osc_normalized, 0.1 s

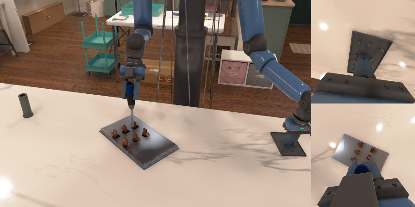R 438 -168 184, 50 2 -87, 0 -100 -2, 35. L 367 493 17, -17 -4 -98, 26 -97 -1, 3. Camera 1369 166 747, -83 -20 -52, -24 97 0

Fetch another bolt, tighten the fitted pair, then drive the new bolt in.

[0.000, 0.000, 0.000, 0.000, 0.000, 0.000, 0.99, 0.000, 0.000, 0.000, 0.000, 0.000, 0.000, 0.88]
